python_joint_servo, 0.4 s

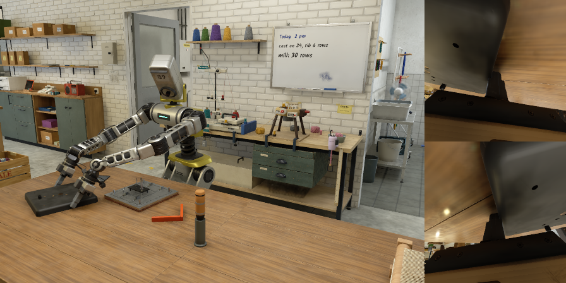R joints 58 23 -62 62 36 -59 44, 667 -185 19, 59 -1 -81, 7 100 3, 0. L joints 74 12 -94 46 61 -43 42, 693 102 20, 58 -9 -81, 11 99 -3, 0. Torso joints 354. Base. Camera 1222 1573 666, -67 -70 -24, -73 69 0
right.servo_j([1.016, 0.398, -1.081, 1.081, 0.622, -1.032, 0.761])
right.gripper.move(0.000)
left.servo_j([1.300, 0.208, -1.640, 0.799, 1.069, -0.758, 0.729])
left.gripper.move(0.000)
torso.move(0.354)
base.move(0.000, 0.000, 0.000)

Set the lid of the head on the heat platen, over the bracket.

right.servo_j([1.032, 0.404, -1.069, 1.128, 0.636, -1.063, 0.763])
left.servo_j([1.326, 0.222, -1.624, 0.858, 1.076, -0.787, 0.738])
